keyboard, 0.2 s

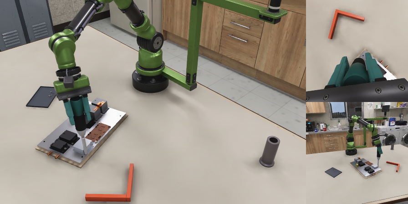R -222 573 701, 15 94 -31, -90 0 -44, 38. Camera 757, 0 59 81, 100 0 0

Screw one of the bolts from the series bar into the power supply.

> f1 x38
